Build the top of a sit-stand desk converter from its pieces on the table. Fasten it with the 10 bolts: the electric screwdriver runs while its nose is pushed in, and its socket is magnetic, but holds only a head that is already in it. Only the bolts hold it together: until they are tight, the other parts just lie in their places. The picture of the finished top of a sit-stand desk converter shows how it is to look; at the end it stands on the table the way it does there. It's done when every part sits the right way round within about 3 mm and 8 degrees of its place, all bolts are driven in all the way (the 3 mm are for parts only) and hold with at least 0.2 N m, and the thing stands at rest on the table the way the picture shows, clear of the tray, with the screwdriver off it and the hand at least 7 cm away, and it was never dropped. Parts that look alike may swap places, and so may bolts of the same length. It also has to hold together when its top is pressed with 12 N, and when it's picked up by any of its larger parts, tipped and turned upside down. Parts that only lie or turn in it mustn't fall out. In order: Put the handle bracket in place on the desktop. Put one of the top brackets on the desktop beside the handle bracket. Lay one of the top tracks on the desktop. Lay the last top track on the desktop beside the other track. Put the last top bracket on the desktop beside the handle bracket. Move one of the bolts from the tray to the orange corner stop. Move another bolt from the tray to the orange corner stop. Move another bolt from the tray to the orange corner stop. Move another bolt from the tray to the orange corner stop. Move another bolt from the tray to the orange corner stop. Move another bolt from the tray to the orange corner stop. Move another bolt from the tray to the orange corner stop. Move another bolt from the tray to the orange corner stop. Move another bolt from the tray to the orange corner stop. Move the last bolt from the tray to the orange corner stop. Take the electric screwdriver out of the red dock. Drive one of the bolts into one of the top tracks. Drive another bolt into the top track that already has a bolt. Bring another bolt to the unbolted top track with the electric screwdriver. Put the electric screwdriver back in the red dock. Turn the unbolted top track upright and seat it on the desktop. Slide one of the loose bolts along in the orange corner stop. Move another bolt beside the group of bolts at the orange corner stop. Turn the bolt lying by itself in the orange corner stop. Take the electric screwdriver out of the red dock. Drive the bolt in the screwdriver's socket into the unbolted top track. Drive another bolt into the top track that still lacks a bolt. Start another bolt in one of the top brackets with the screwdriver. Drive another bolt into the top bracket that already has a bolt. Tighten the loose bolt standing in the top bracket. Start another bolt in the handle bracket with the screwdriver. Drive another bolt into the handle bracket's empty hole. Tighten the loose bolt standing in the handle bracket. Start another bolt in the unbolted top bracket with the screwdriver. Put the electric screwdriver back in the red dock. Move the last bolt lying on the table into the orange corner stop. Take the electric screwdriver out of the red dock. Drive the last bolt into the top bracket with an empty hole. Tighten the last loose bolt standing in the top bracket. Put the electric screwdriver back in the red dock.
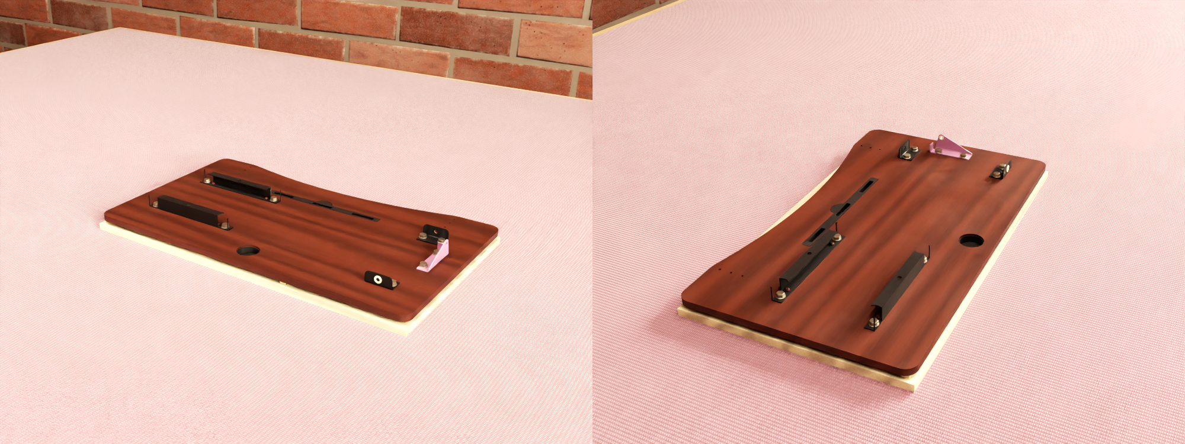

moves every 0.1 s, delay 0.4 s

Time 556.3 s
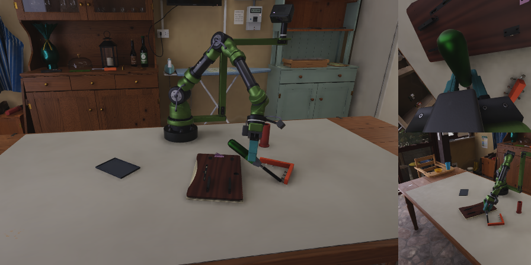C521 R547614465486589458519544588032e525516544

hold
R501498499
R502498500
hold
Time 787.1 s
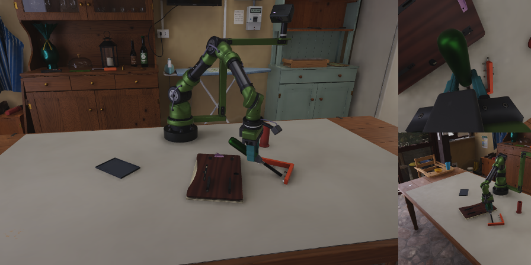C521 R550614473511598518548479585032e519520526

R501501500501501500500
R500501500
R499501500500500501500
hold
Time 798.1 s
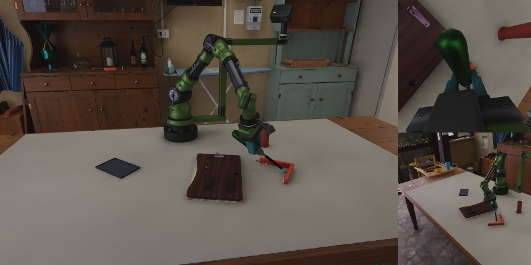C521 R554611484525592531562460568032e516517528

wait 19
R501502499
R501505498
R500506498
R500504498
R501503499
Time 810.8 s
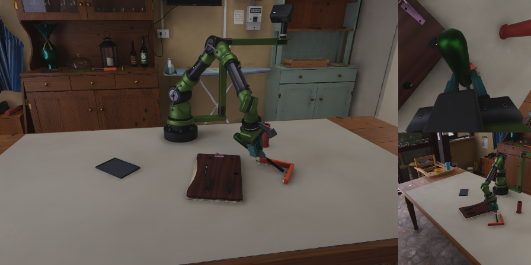C521 R556614484524592530562462568032e518518527

R499500500486491508500
R499499500486491508500
R500499499486491508500
R500499499486491508500
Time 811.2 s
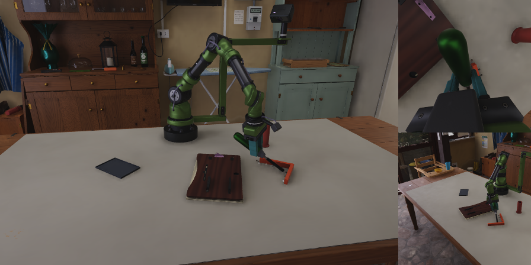C521 R556614484513598516557479579032e520516534

R499499499487492507500
R499499500488493507500
R501500500491495505500
R502501499496497502500
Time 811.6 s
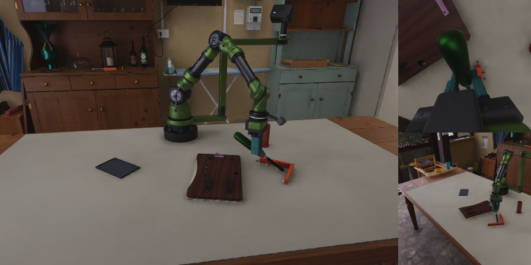C521 R556614484500600495546504589032e523514543

R501501500499499501500
hold
R500500500
R500500500
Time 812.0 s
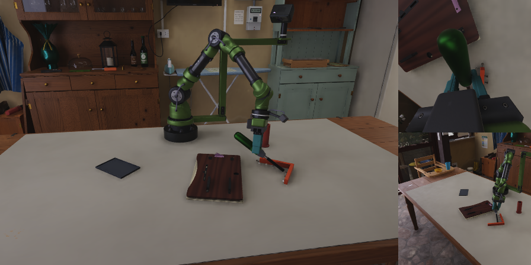C521 R556614483492597477535524590032e522513546

hold
hold
hold
hold
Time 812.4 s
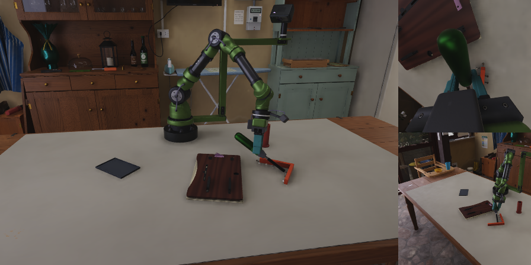C521 R556614483492597476534526590032e522513546

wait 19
R500499500501500500500
R499498500503501499500
R499497501506504497500
R499498501509506495500
R500499501511506494500
R499499501510506495500
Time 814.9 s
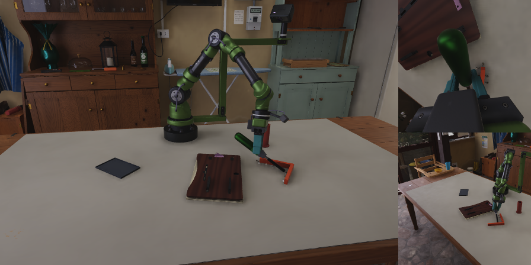C521 R556614483492597477535524590032e522513546

R499499500507505496500
R501501500
R501501499501501500500
hold
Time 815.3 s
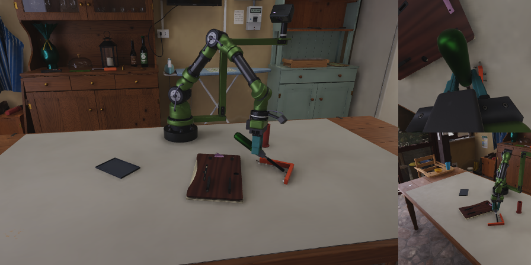C521 R556614484498600491544509589032e519512541

hold
hold
hold
hold
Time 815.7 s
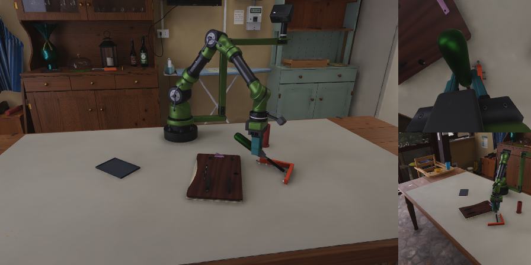C521 R556614484501600496547504588032e519513539

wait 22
R500499501502501500500
R500498501503502499500
R500498501506504497500
R500498501510506495500
R500498502511507494500
R500498502510507495500
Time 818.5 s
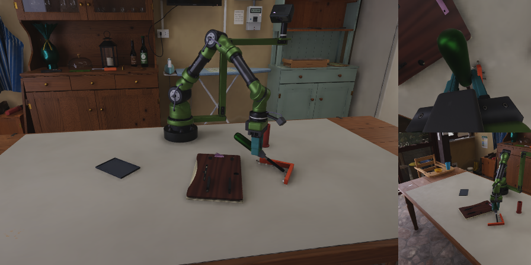C521 R556614484501600497548502588032e518513538

R501500501507505496500
R502501499
hold
hold
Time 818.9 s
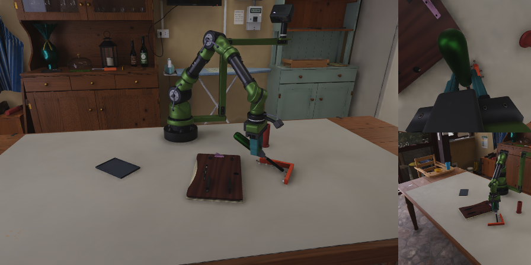C521 R556614485509599510555486582032e516514534

R500500500501500500500
hold
hold
hold
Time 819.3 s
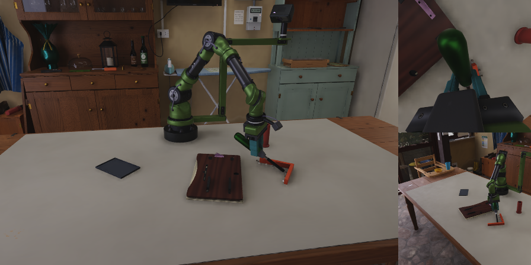C521 R556614484512598514557481580032e516514532

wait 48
R501500499
R502500499
R502500499
R502500499
R502499499
R502499499
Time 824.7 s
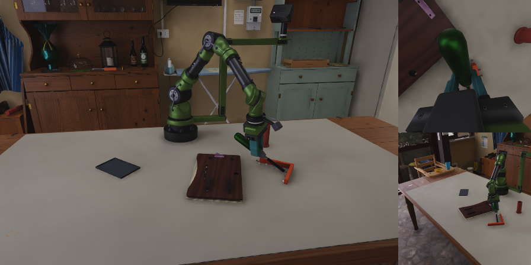C521 R557614484513598514557481580032e516515531

R502499500500500501500
R502499500
R501498499
hold
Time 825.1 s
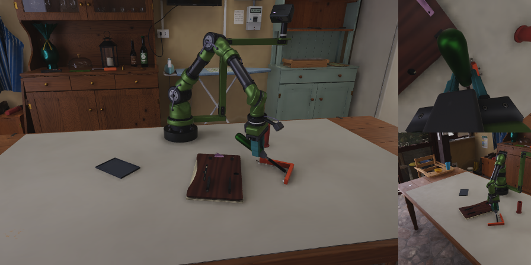C521 R557614484513598515557481580032e516515531

R502498499
hold
R501498499
R501498499
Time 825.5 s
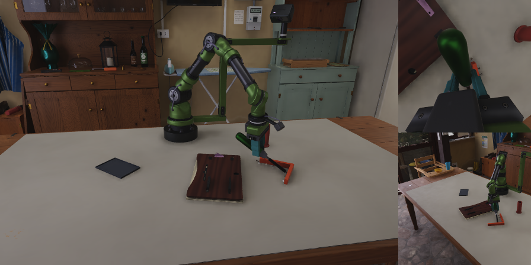C521 R558614484512598515558481580032e517515531

hold
R500499500
R498499501
R497499502
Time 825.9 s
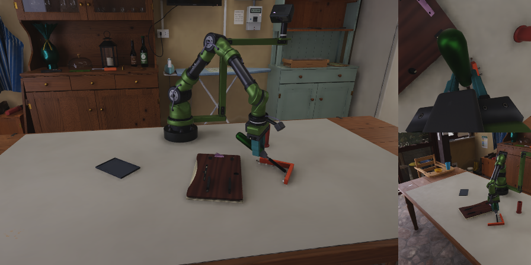C521 R558614484511598515558481580032e517516531

R496499502
R497499502
hold
hold
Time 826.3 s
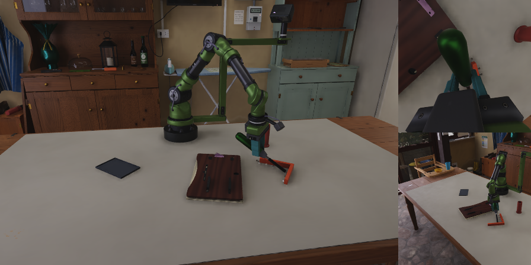C521 R557614484512598514557481580032e516515531

hold
hold
Re505501504
hold
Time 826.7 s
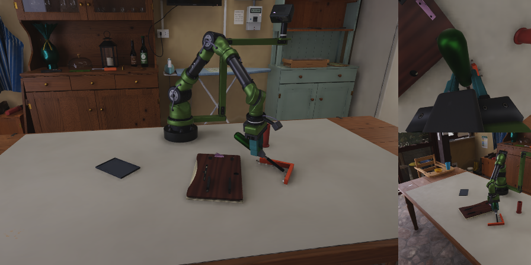C521 R556614484512598514557481580032e516514532

hold
hold
hold
hold
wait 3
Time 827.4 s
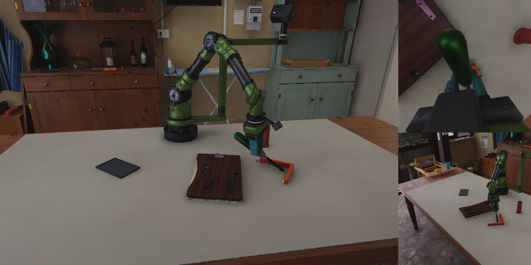C521 R556614484512598514557481580032e517515533

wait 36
R500499500502501499500
R500499500505503497500
R500498501508505496500
R500498501510507495500
R501498501512508494500
R501498501512508493500
R500499501512507493500
R500499500512507494500
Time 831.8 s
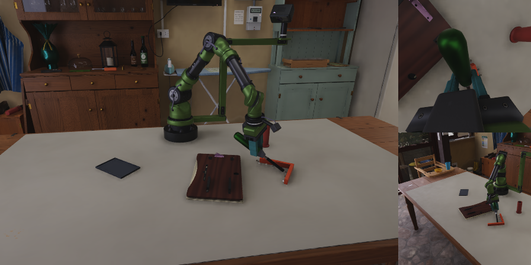C521 R556614485517596521560474575032e516515530

R500498500511507495500
R501498501509506495500
R501500500506504497500
R501502499
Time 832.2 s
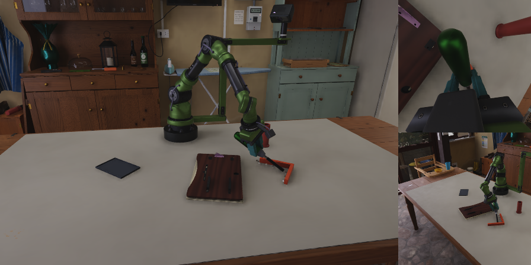C521 R556614485529589534564455562032e514518524

hold
R500501500
hold
hold
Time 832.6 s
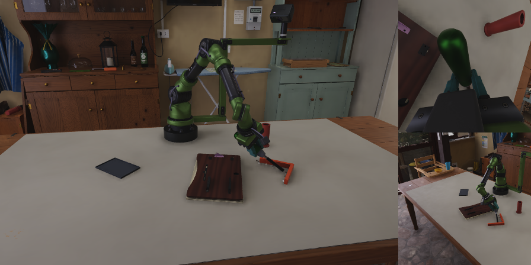C521 R557613485539582543566443549032e512520519

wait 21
R500500500
R500499500500500501500
R499498500498499502500
R499498499495496503500
R499499499493494504500
R498499499493494504500
